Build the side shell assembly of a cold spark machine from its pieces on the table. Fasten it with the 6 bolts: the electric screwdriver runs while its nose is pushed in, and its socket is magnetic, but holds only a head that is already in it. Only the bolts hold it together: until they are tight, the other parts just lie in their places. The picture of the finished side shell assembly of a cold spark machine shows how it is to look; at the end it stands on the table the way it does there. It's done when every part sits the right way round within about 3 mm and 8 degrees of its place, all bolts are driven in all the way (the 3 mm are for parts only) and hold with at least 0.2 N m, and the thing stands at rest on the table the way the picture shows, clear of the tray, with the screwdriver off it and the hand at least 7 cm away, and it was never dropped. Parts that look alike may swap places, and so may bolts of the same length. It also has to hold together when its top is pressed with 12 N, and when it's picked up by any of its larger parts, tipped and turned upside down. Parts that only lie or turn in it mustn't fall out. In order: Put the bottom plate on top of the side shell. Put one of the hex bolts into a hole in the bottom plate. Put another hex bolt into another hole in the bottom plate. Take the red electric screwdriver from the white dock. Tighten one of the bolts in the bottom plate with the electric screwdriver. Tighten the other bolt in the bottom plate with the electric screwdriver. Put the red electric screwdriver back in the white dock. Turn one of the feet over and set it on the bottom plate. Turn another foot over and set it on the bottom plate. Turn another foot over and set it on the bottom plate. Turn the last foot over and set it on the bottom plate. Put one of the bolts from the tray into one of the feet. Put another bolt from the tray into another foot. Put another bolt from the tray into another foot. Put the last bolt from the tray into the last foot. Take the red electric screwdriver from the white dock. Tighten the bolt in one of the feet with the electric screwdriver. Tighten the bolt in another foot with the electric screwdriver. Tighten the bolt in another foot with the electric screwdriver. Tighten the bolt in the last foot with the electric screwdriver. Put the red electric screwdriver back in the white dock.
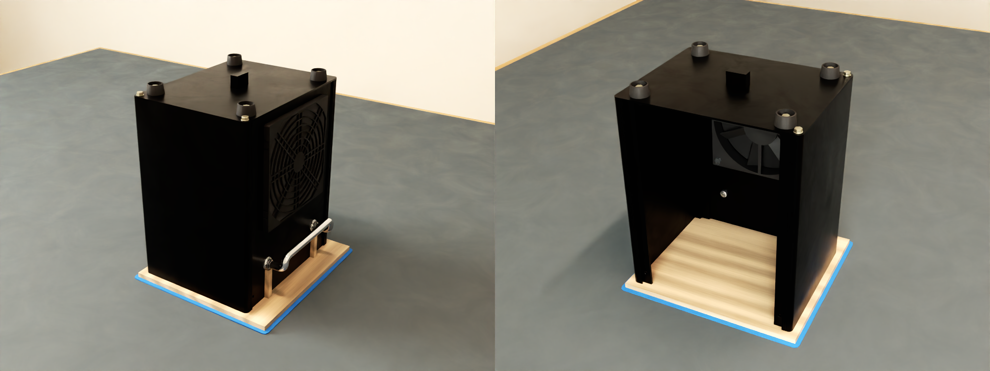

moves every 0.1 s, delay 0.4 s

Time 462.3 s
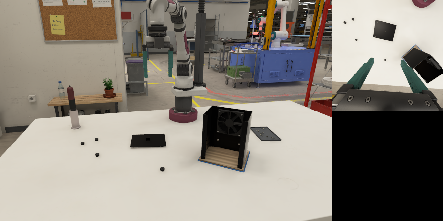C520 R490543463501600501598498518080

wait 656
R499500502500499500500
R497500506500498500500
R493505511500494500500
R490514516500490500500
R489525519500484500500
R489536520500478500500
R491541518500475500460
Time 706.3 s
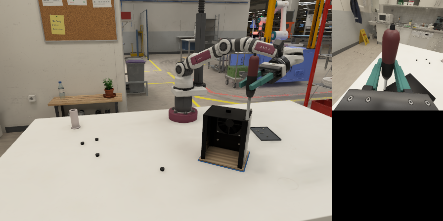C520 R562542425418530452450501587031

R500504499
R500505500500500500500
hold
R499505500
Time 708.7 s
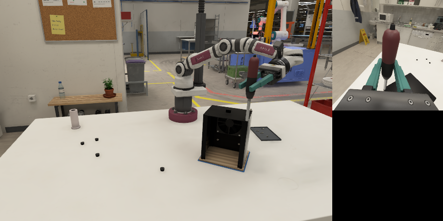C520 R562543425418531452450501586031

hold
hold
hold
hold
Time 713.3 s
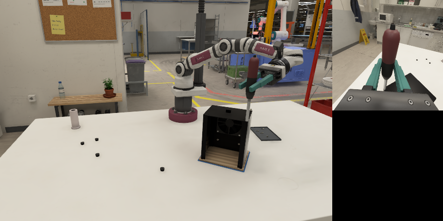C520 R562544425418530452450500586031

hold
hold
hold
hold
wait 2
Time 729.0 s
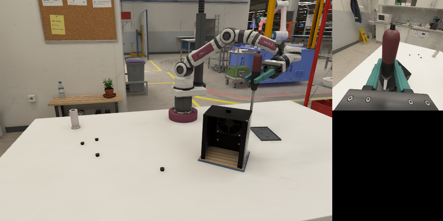C520 R575543451418530452450501586031

hold
hold
hold
hold
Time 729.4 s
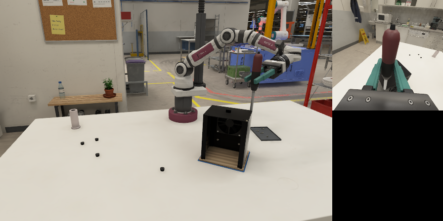C520 R575543451418530452450501586031

hold
hold
hold
hold
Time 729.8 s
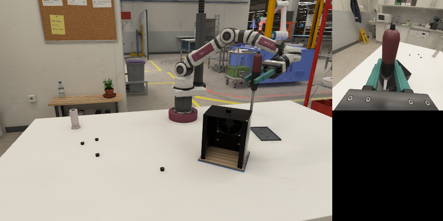C520 R575543451418530452450501586031

hold
hold
hold
hold
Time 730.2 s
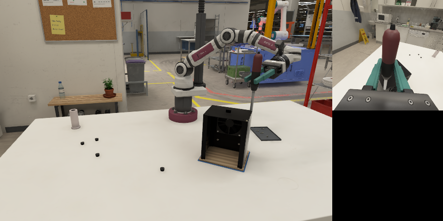C520 R575543451418530452450501586031

hold
hold
hold
hold
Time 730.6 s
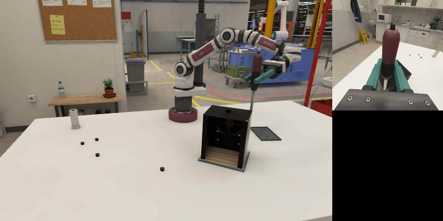C520 R575543451418530452450501586031

hold
hold
hold
hold
hold
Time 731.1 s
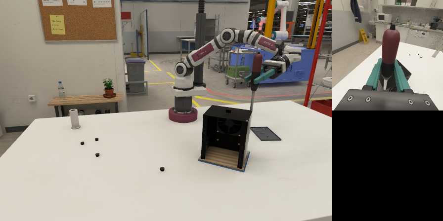C520 R575543451418530452450501586031

hold
hold
hold
hold
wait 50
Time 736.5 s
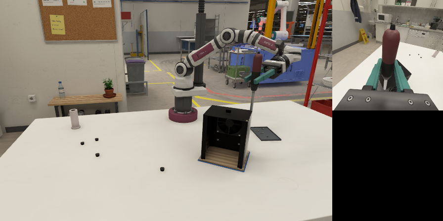C520 R575543451418530452450501586031

hold
hold
hold
hold
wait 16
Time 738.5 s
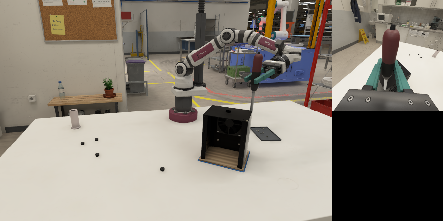C520 R575543451418530452450501586031

hold
hold
hold
hold
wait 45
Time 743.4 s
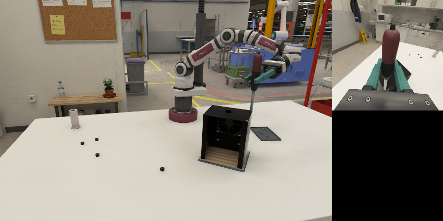C520 R575543451418530452450501586031

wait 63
R500499500
R500495500
R499489500
R495483501
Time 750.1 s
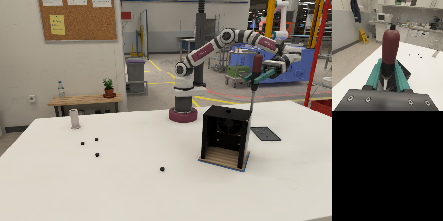C520 R575543451418530452450501586031

R482482508500502500500
R468484515500505500500
R458489520500507500500
R452494523500509501500
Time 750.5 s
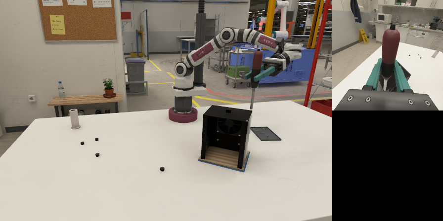C520 R574539451418530452450501586031

R450497525501510500500
R450497525501511500500
R450498524500512500500
R449499524500512500500
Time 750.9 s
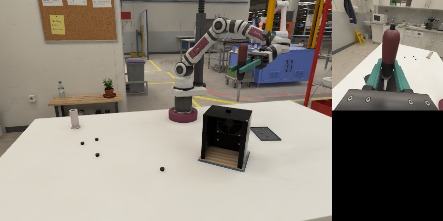C520 R557534459414530458457501590031

R448500524501512500500
R448502524501512501500
R448504524500512501500
R449505524500513500500
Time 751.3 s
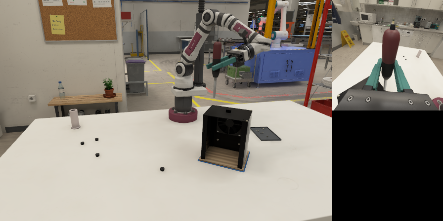C520 R535534469409530472471501596031

R451505523500513500500
R451505521500513500500
R450506521500513500500
R449508522500513501500
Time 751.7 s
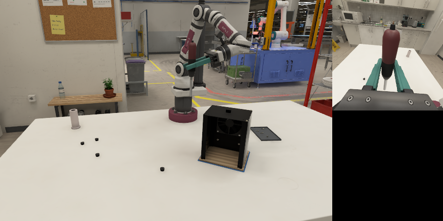C520 R511535480405530488488501599031

R450509521500513501500
R450509520500513500500
R450508520500513500500
R450507519500513500500
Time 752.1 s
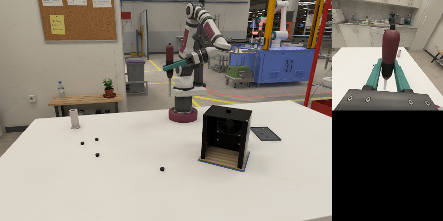C520 R489538489405530506507501600031

R450507518500512501500
R450508517500512501500
R451508515500512500500
R452508516500512500500
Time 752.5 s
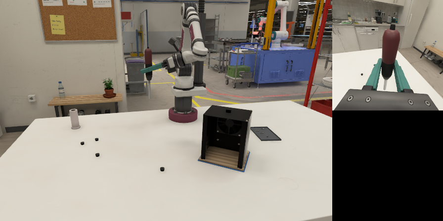C520 R467542497408531525527500596031

R453507518500511501500
R453506520500511501500
R452506521500511501500
R452507520500511501500
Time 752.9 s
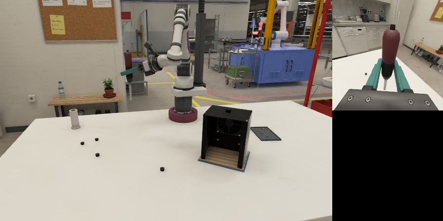C520 R445546505415531542544500590031

R452508518500510500500
R451508518500510500500
R450508517500509501500
R450508517500508501500
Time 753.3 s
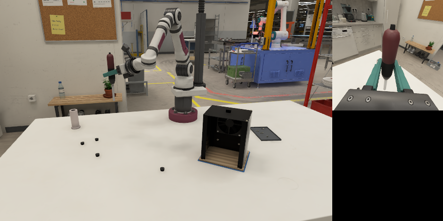C520 R424549514423530557559501580031

R450509518500508501500
R450509519500508501500
R449510520501507501500
R450511519501506501500
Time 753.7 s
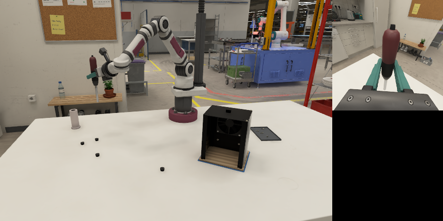C520 R402553522433531568571500570031

R454514516500505501500
R463518513500503501500
R479522507501501501500
R493526502
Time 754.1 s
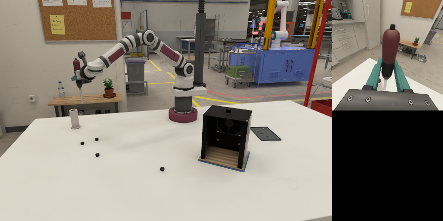C520 R381558531443530576580500560031

R500528500
R502529500
R501529499
R500528499
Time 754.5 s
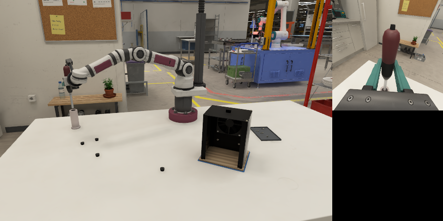C520 R371567534445529578582501557031

R500526499
R501522500
R501515500
R500509500
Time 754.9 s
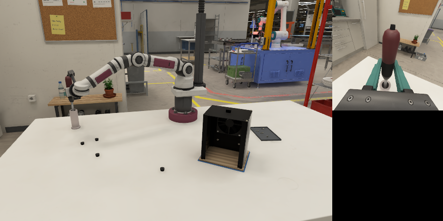C520 R371580534445529578582501557031

R500506500
R500504500
R500503500
R500503500
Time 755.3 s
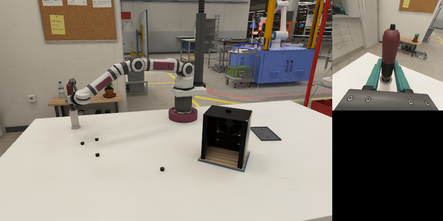C520 R371587534445529578582501558031

R500503500
R500502500
R500502500
R500503500
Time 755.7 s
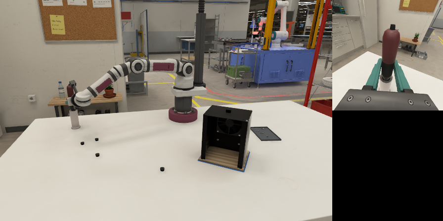C520 R371589534445529578582501558031

hold
hold
hold
hold
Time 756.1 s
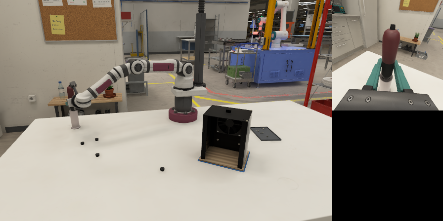C520 R371590534445529578582501558031

hold
hold
hold
R499500501500500500517
hold
hold
R500500500
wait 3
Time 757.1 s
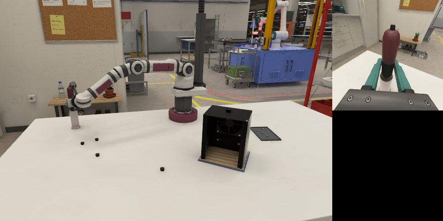C520 R371590534445530578582501558047

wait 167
R501500499
R502499497
R503498495
R504498494
R507496491
R511494486
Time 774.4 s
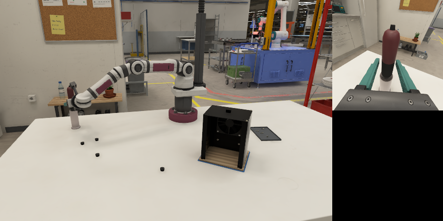C520 R372590534445530578582501558048

R518493480496501498500
R526493474489502496500
R529496473482504494500
R528500475477505492500
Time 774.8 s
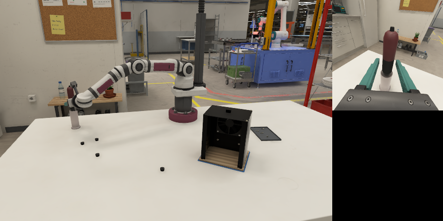C520 R375588529445530578582501558048

R523504477474505491477
R518506479473505490500
R515508481473505490500
R512510481473505490500
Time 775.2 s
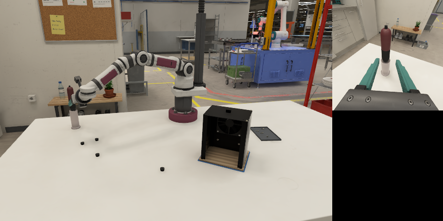C520 R386587519451551570584508553048

R509510482473505491500
R508510482473505491500
R507511483473505490500
R506512484473505490500
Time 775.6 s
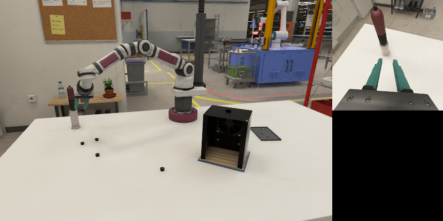C520 R393591510464581547589514543025

R505512484473505491500
R504512483473504491500
R503512483472504491500
R502513483472505491500
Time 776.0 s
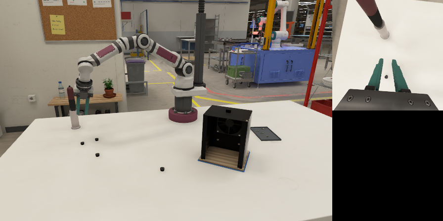C520 R397596503479597515594516530025

R502513482473505491500
R502514482473505491500
R502515481473505491500
R503517480473505492500
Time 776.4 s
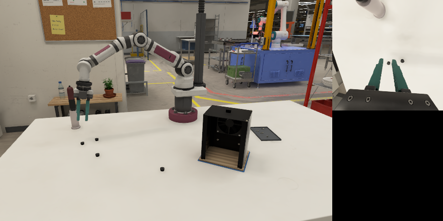C520 R399602495492597477598512518025

R502518480476505493500
R501520482480504494500
R500519487486503496500
R500516494
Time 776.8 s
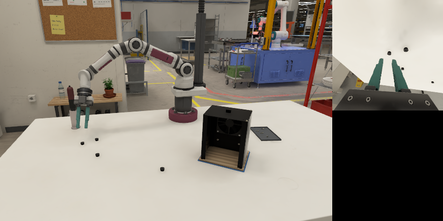C520 R400608486502581442600503508025

R500511499
R499505501499500500500
R499501501
hold
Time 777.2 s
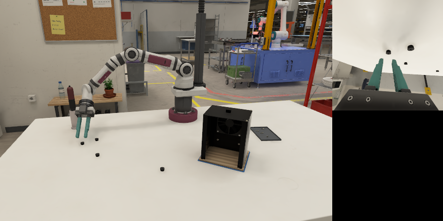C520 R401616480504568427600498503025

hold
hold
hold
hold
hold
